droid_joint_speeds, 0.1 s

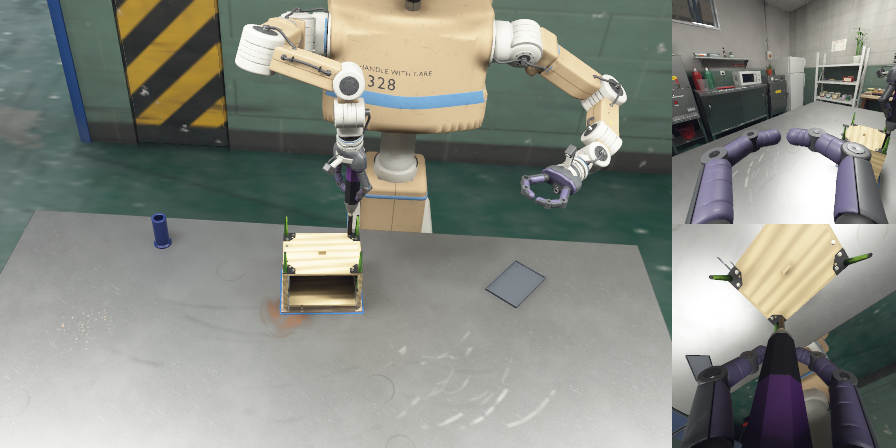R joints 112 17 -106 110 -70 20 -45, 329 -126 284, -8 5 -100, -65 -76 1, 27, tips 0 -26 146, 0 18 146. L joints -19 57 8 119 -17 19 144, 422 281 359, 71 -71 0, -71 -71 1, 5, tips 0 11 130, 0 -11 131. Torso joints 582. Base. Camera 1726 -138 1416, -75 -1 -66, -4 100 3

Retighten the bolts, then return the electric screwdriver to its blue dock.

[-0.03, 0.00, -0.01, 0.03, 0.01, -0.04, 0.02, 0.91, 0.000, 0.000, 0.000, 0.000, 0.000, 0.000, 0.00, 0.00, 0.00, 0.00, 0.00, 0.00, 0.00, 0.96, 0.000, 0.000, 0.000, 0.000, 0.000, 0.000, 0.000, 0.000, 0.000, 0.00]
